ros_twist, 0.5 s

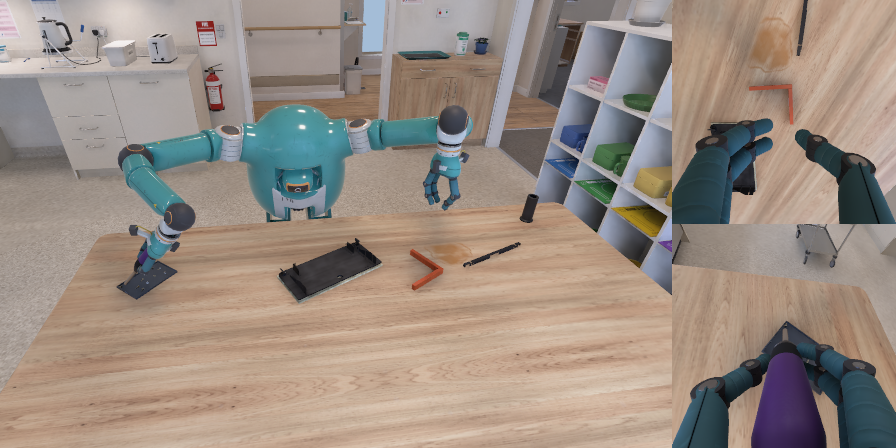R 502 -461 879, -23 -62 -75, -97 6 25, 24, tips 0 -21 144, 12 22 146, -12 20 145. L 522 378 1025, 1 0 -100, 91 40 1, 24, tips 0 21 145, 12 -20 147, -12 -20 147. Base. Camera 1442 -45 1586, -83 12 -55, 14 99 0

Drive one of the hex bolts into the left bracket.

right_twist: {linear: {x: 0.020, y: 0.073, z: -0.086}, angular: {x: -0.50, y: 0.77, z: 0.42}}
right_gripper: {position: 0.010}
right_thumb: {thumb_x: 0.000, thumb_y: 0.000, thumb_z: 0.000}
right_index: {index_x: 0.000, index_y: 0.000, index_z: 0.000}
right_middle: {middle_x: 0.000, middle_y: 0.000, middle_z: 0.000}
left_twist: {linear: {x: 0.000, y: 0.000, z: 0.000}, angular: {x: 0.00, y: 0.00, z: 0.00}}
left_gripper: {position: 0.024}
left_thumb: {thumb_x: 0.000, thumb_y: 0.000, thumb_z: 0.000}
left_index: {index_x: 0.000, index_y: 0.000, index_z: 0.000}
left_middle: {middle_x: 0.000, middle_y: 0.000, middle_z: 0.000}
cmd_vel: {linear: {x: 0.000, y: 0.000}, angular: {z: 0.000}}
